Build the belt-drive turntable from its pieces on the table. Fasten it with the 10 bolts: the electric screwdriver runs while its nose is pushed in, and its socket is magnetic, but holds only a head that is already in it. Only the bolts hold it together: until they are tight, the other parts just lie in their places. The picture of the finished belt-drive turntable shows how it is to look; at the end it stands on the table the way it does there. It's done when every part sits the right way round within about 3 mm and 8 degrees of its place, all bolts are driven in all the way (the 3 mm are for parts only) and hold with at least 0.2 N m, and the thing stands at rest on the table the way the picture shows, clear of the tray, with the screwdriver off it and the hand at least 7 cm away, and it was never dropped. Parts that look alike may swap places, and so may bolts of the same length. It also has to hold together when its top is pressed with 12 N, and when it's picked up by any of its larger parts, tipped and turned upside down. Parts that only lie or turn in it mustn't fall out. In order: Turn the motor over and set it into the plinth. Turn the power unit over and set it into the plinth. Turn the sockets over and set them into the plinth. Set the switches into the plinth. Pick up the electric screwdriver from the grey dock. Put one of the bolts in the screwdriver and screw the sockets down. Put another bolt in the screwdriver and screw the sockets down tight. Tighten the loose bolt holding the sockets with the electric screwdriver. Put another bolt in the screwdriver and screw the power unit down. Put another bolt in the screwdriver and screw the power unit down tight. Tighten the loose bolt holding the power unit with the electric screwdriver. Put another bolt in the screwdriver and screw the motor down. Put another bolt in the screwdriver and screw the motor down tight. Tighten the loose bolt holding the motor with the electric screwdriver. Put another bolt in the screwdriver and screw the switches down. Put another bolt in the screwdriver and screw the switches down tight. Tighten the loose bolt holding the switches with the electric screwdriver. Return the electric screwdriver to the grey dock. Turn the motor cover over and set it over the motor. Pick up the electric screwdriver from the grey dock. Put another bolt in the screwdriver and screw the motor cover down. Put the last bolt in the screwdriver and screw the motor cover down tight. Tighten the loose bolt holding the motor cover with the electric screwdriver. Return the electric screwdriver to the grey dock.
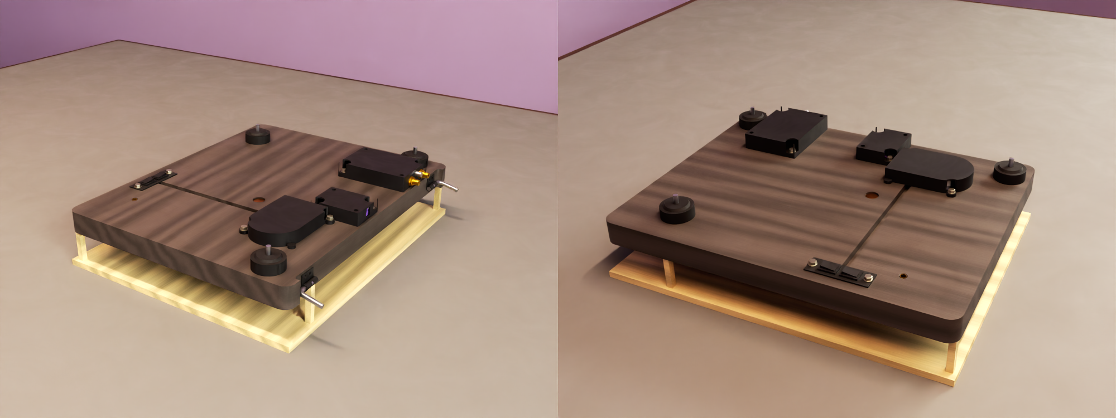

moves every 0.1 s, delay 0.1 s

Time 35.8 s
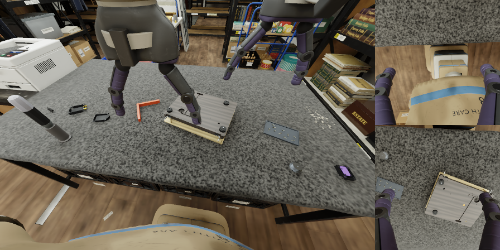C549 R539537314498600500401498516126t500426646i500574647e549481259 L483543291498600500599502487126t500575646i500426647e429477279 E508549

R500499498 L500499499
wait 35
E503500
E521497
E551491
E585486
E609482
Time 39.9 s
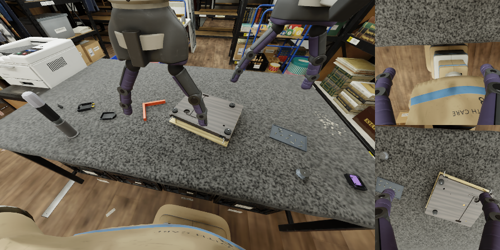C548 R546538310498600500403498524126t500426646i500574647e551482255 L488544292498600500598502478126t500575646i500426647e434478284 E513548

E618481
E608482
E581486
hold
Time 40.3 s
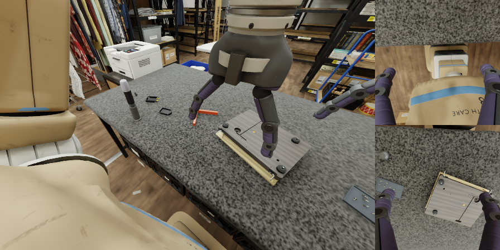C544 R574539282498600501421498562126t500426646i500574647e556483229 L514545289499600501580502440126t500575646i500426647e461479305 E537544

hold
hold
hold
hold
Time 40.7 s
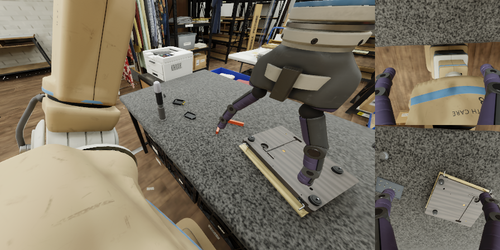C542 R584540264498600501436498577126t500426646i500574647e555484216 L526546284499600501565502424126t500575646i500426647e478480310 E550542

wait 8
E498500
E485500
E462500
E433500
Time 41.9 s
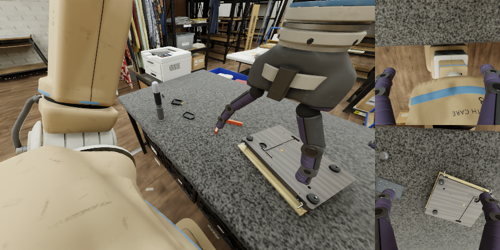C542 R583540265498600501435498576126t500426646i500574647e555484217 L525546284499600501566502425126t500575646i500426647e477480310 E549542

E404500
E379500
E357500
E342500
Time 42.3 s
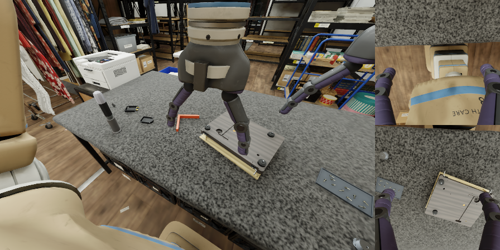C542 R560540299498600500409498541126t500426646i500574647e555484243 L499546292499600501592502461126t500575646i500426647e444480294 E524542

E335500
E338500
E347500
E362500
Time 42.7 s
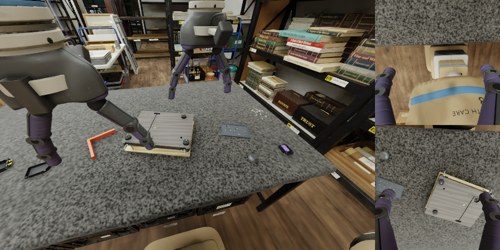C542 R507540323498600499402498480126t500426646i500574647e536484275 L462546282498600500597502522126t500575646i500426647e416480251 E488542

E382500
E409500
E440500
hold
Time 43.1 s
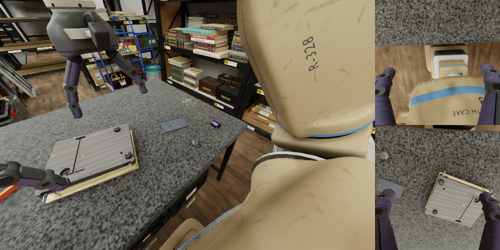C542 R453540314499600498430498429126t500426646i500574647e504484290 L439546254499600499569502573126t500575646i500426647e418480204 E454542

hold
hold
hold
hold
hold
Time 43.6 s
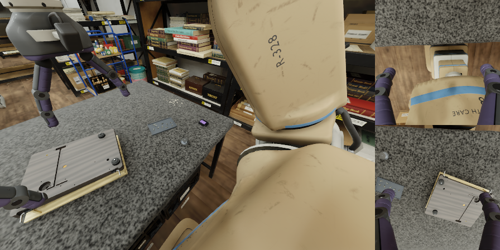C542 R447540310499600498435498424126t500426646i500574647e499484290 L437546250499600499563502577126t500575646i500426647e420480198 E450542

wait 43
R503501501t500508500i500492500
R506506503t500512500i500488500
R512512506t500511500i500489500e513496528
R518519511t500508499i500490499e524495541
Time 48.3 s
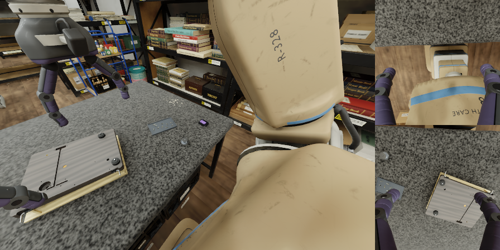C542 R449542311499600498435498424111t500436646i500564647e500483293 L437546250499600499563501577126t500575646i500426647e420480198 E450542

R523524514t500506500i500489500e528497545
R526528516t500505500i500489500e530501545
R528531517t500506500i500488500
R529533518t500507500i500490500
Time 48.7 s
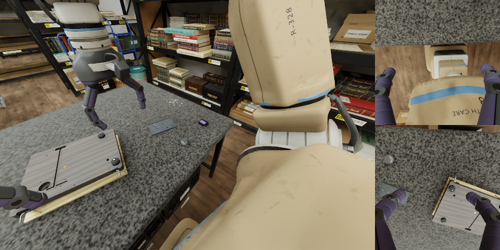C542 R458554318499600498435498424090t500444646i500551647e513482311 L437546250499600499563502577126t500575646i500426647e420480198 E450542

R528532518t500508500i500496500 L501499499
R528532518t500508500i500497500e522514529
R529532517t500497500i500497500
R529532517t500506500i500482498
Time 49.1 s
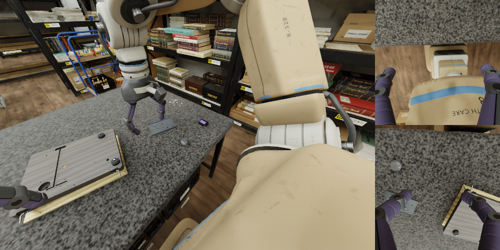C542 R471569326499600498435497424074t500453646i500544647e524488327 L437546250499600499563502577126t500575646i500426647e420480198 E450542

R528532517t500520498i500466493
R528533518t500503500i500504500
R529533518t500497500
R528532517
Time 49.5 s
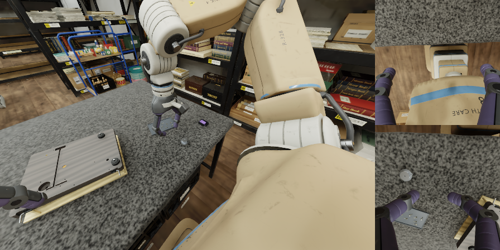C542 R483584334499600497435497424052t500461646i500529646e534496338 L437545250499600499563502577126t500575646i500426647e420480198 E450542

R528532517e520526520
R528531517
R527531517
R524528515
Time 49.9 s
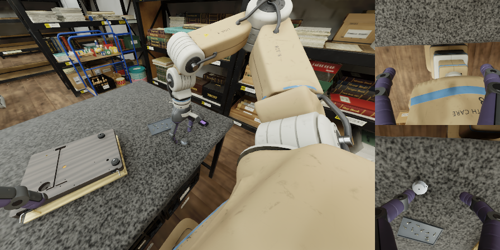C542 R496600342499600497435497424069t500457646i500542647e543507346 L437546250499600499563502577126t500575646i500426647e419480198 E450542

R520523511e516523509
R514516507
R509509505
R505503502
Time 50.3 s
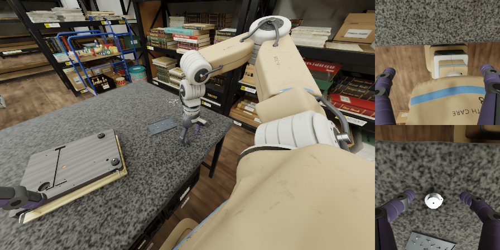C542 R503609347499600497435497424069t500457646i500542647e551517350 L437546250499600499563502577126t500575646i500426647e419480197 E450542

hold
hold
hold
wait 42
R494499504500508500500t500511500i500489500
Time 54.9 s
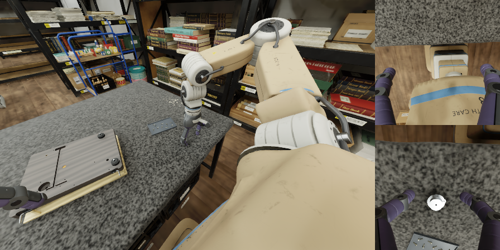C542 R504610347499600498435498424069t500457646i500542647e552518350 L437546250499600499563502577126t500575646i500426647e419480198 E450542

R481498515500525500500t500512500i500488500
R475501520500531500500t500511500i500489500
R482510515501522501500t500508498i500489498
R491512506501511501500t500518495i500474492
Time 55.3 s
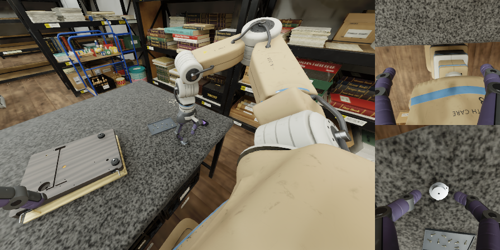C542 R497610353499600498416498446047t500468646i500532647e545518351 L437546250499600499563502577126t500575646i500426647e419480198 E450542

R498506501501505500500t500523493i500467488
Rt500495502i500507502
hold
Rt500485504
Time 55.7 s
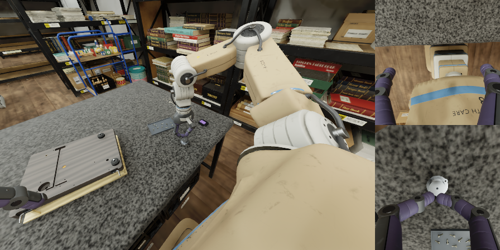C542 R495614355498600499410498456006t500485642i500508640e542520352 L437546250499600499563502577126t500575646i500426647e419480198 E450542

Ri500509502
hold
hold
hold
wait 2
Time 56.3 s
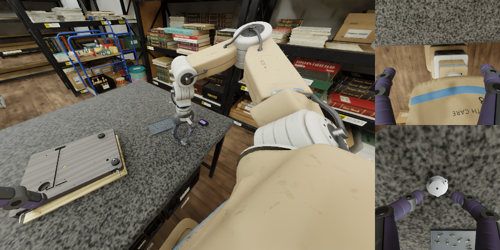C542 R495614355498600499410498456041t500471646i500529647e542520352 L437546250499600499563502577126t500575646i500426647e419480198 E450542

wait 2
R500500499
R500508499500499500500e499510503
R500515499
R501514499
R501509498
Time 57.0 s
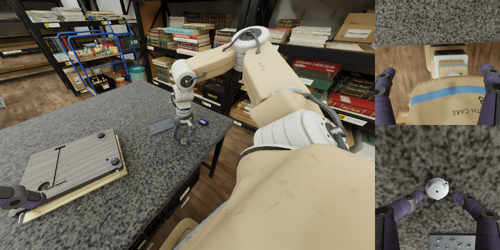C542 R495617355498600499411498455041t500471646i500529647e542523353 L437545250499600499563502577126t500575646i500426647e420480198 E450542

R500504498
hold
hold
hold
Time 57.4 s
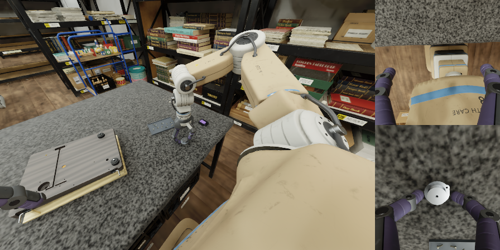C542 R495620355498600499411498455041t500471646i500529647e541524353 L437545250499600499563502577126t500575646i500426647e420480197 E450542

hold
Rt500502500i500498500
Rt500505500i500495500
Rt500505500
Rt500505500i500495500
Rt500505500i500495500
Rt500505500i500495500
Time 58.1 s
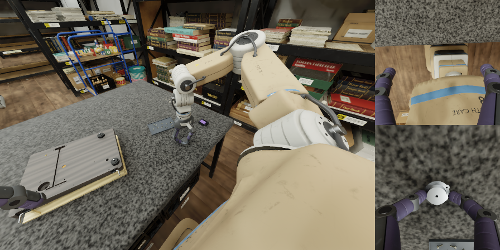C542 R495620355498600499411498455032t500475646i500524647e541524353 L437545250499600499563502577126t500575646i500426647e420480197 E450542

Rt500500499i500495500
Ri500495500
Rt500504499i500497499
R501499499t500508499i500494498
Rt500511498i500489496
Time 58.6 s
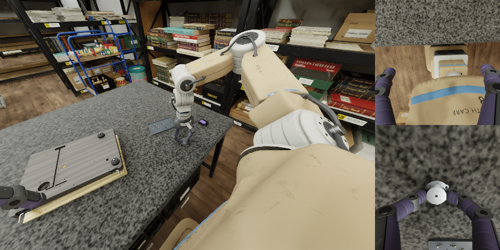C542 R495620355498600499411498455027t500476646i500520647e542524353 L437545250499600499563502577126t500575646i500426647e420480198 E450542

hold
Ri500488496
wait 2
Rt500510497i500485495
R500497499t500515494i500477491
R500493499t500517493i500475489
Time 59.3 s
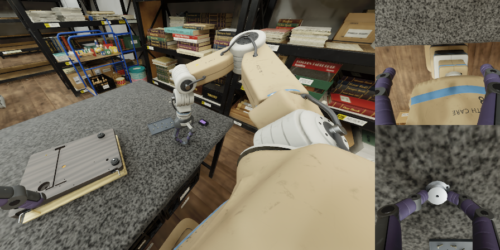C542 R495620355498600499411498455025t500479646i500521647e542524353 L437545250499600499563502577126t500575646i500426647e420480197 E450542

R500486499i500474489
R501479498t500516494
R500471498
R499466499500500500500
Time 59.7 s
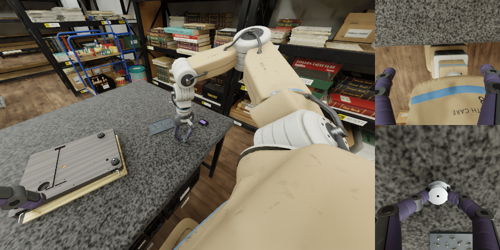C542 R496614355498600499411498455024t500480645i500521647e543522352 L437545250499600499563502577126t500575646i500426647e420480197 E450542

R499470500
R500479499
R500488499
hold
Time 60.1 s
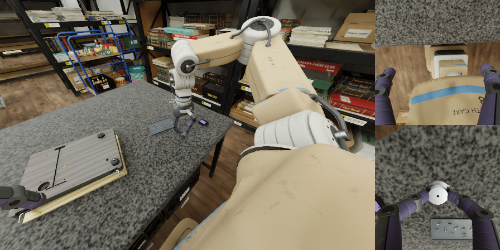C542 R495603355498600499411497455024t500480645i500521647e545517351 L437545250499600499563502577126t500575646i500426647e420480197 E450542

hold
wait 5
Rt500515495
hold
hold
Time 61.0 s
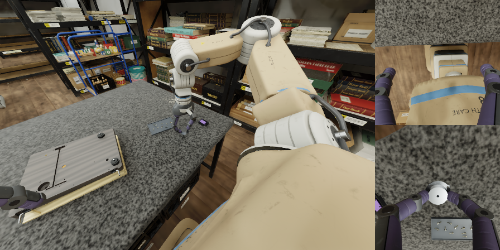C542 R495603355498600499411498455024t500480646i500521647e545517351 L437545250499600499563502577126t500575646i500426647e420480197 E450542

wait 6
Ri500474488
hold
hold
hold
hold
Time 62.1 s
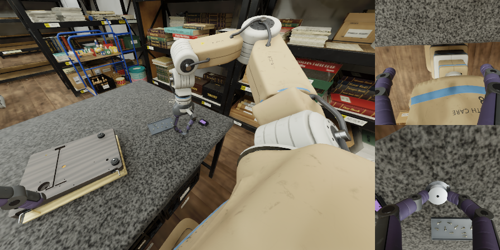C542 R495603355498600499411498455024t500480646i500520647e545517351 L437545250499600499563502577126t500575646i500426647e420480197 E450542

hold
hold
hold
hold
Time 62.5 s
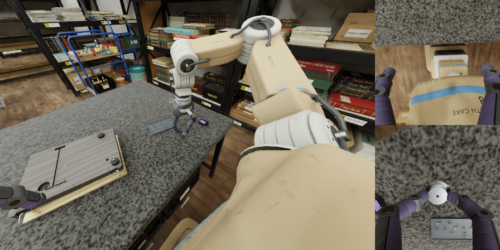C542 R495603355498600499411498455024t500480646i500520646e545517351 L437545250499600499563502577126t500575646i500426647e420480197 E450542

hold
hold
hold
Ri500475489
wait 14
E508500
E531498
E563496
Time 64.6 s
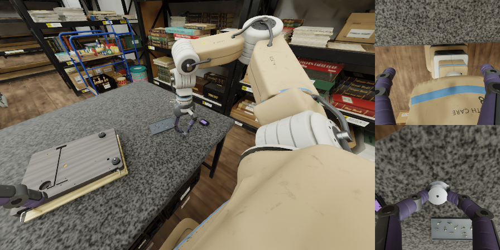C542 R498603355498600499410498456024t500480646i500520646e547517350 L438545251499600499565502576126t500575646i500426647e419480199 E451542

E596494
E619493
E628492
E621492
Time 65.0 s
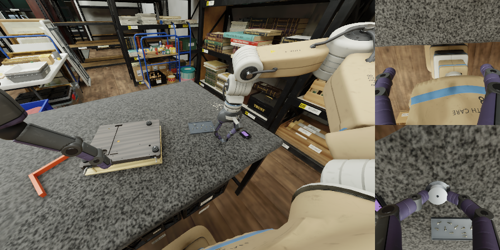C541 R548604343498600500400498497024t500480646i500520646e591517318 L451546272498600499590502544126t500575646i500426647e413480232 E475540

E599494
E565496
hold
hold
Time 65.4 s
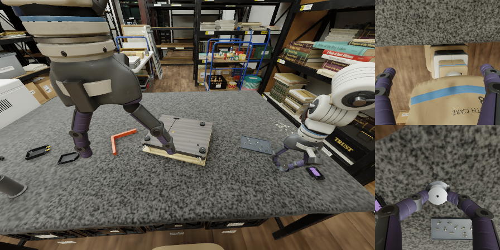C539 R589604313498600501407498537024t500480646i500520646e619518273 L472546286498600500600502504126t500575646i500426647e421481265 E498539

hold
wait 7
R498497499 Lt500495500i500506500
R494496500501500503500 L499501502500498498500t500488500i500512500
R488495502502499506500 L499503505499496496500t500488500i500511500e490503507
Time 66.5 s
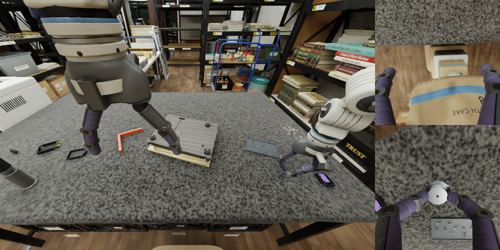C539 R591604310498600501408498539024t500480646i500520646e620518270 L474546287498600500600502501126t500574646i500426647e422481267 E500539

R480493504504498510500 L498505510498494493500t500490500i500511500e483505508
R473492506505498514500 L498506514498491490500t500493500i500511500e477509510
R468491507506498517500 L498508516498490488500t500495500i500511500e473514512
R465489508507498519500 L498509518498489487500t500495500i500511500
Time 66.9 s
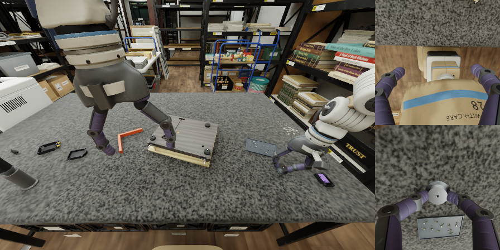C539 R583603313483598506409482537024t500480646i500520646e622520267 L474549292508600498599492511098t500558646i500443647e415484270 E500539

R464489508507498519500 L498510518497488486500t500494500i500511500
R465490508506498519500 L498510518497488486500t500493500i500511500
R464490508507498520500 L498510519498488486500t500492500i500511500
R465490508507498520500 L498509519498488486500t500492500i500512500
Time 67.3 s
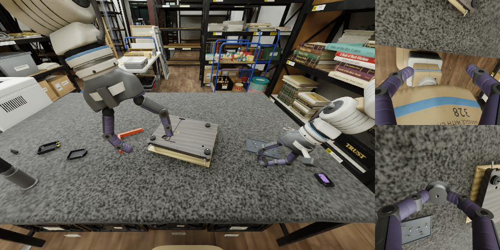C539 R566599317457589514416454531024t500479646i500520646e627525264 L475554300528596496592474529078t500551646i500457647e403493277 E500539

R465491508507498520500 L498509518499488486500t500492500i500511500
R464491508507498519500 L498510518500488486500t500492500i500505500
R464491508507498520500 L498510518501488487500t500490500i500504500
R463491509506498521500e498515508 L498510518502488486500i500501500
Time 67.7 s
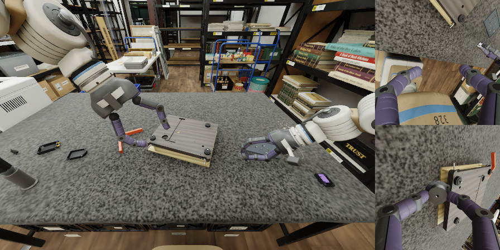C539 R550595322433571521432430522024t500479646i500520646e629532263 L475558309548588501578457545055t500541646i500469647e391504281 E500539

R463491510506498521500 L499510518502488486500t500493499i500514497e477529501
R462492510506498521500t500516494e492519515 L499510518503488486500t500484496i500527491
R463494509505497521500 L498512518503488487500t500479493i500531487
R463491510505498521500 L499509517504488487500t500501501i500489503
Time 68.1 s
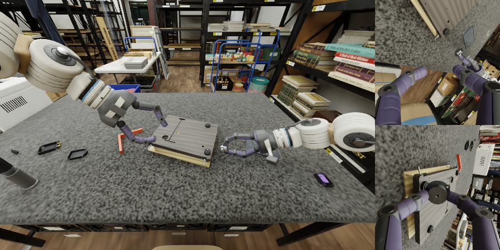C539 R533592327414546523456411513024t500479646i500520646e627540268 L476563319564576513558442557029t500528645i500482644e381517281 E500539

R462492510505498521500 L499511517504488486500
R461492509506498521500 L499511517504488486500
R462492509505498521500 L503511515503490489500t500504501
R462492509505498521500 L508511513502493492500
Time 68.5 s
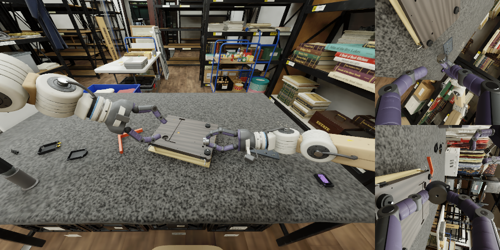C539 R516588332404516522485401504024t500479646i500520646e620552277 L476568327574561529534430562037t500528646i500474647e374529279 E500539

R465493509505499519500e467535520 L512510511501496495500
R470494508504499517500 L514509508
R478495505503499512500 L512506504
R486495502502500508500 L508503501501500500500
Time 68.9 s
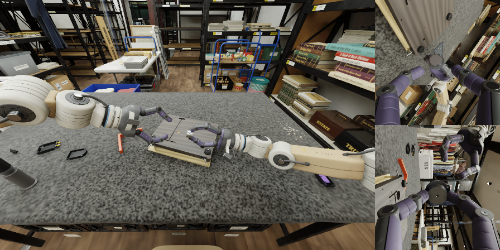C539 R501584337403488519512401498024t500479646i500520646e607565284 L481572333576555535524427564041t500529646i500472647e377534283 E500539

R493497500 L504501500
L501500499
hold
hold
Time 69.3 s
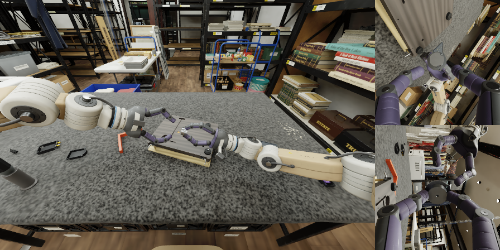C539 R497583338404480518519402496024t500479646i500520646e603570286 L483573334576555535524426563041t500529646i500471647e378534284 E500539

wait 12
L501499499
L503500500
L505502501
L507503502499500501500
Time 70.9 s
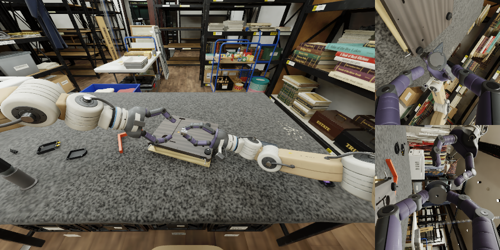C539 R497583338404481518519402496024t500479646i500520646e603570286 L484573334576555535524426563041t500529646i500471647e378535285 E500539

L508504502
L508504501
L507504501500499501500
L505502501
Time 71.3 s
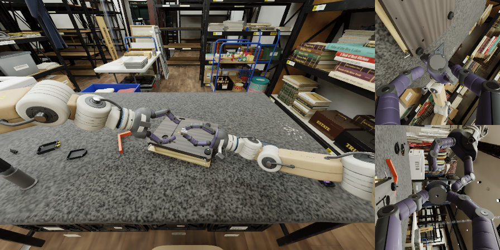C539 R497583338404481518519402496024t500479646i500520646e603570286 L487576335576556534525427564041t500529646i500471647e381535287 E500539

L503500500
hold
hold
hold
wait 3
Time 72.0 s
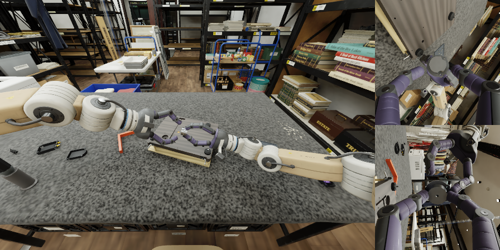C539 R497583338404481518519402496024t500479646i500520646e603570286 L488577335575556535525427564041t500529646i500471647e383535288 E500539

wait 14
L501499499
L504502501
L508504502501500501500
L509505503502500502500
L509505503502500502500
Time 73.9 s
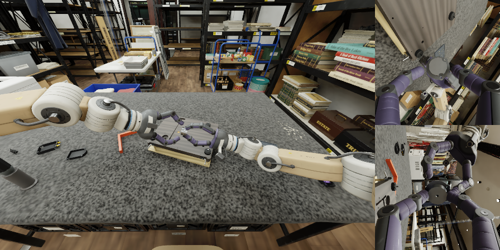C539 R497583338404481518519402496024t500479646i500520646e603570286 L491578336574557535526427563041t500529646i500471647e385536290 E500539

L506502501
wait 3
L500499499
Lt500497500i500503500
Lt500495500i500506500
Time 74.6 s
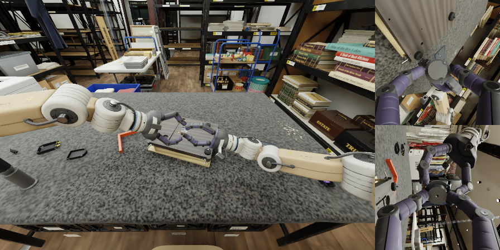C539 R497583338404481518519402496024t500479646i500520646e603570286 L493580337574557536527427562041t500529646i500471647e387536291 E500539

Rt500517494 Lt500495500
Lt500495500i500506500
Lt500499500i500506500
Lt500501500i500506500
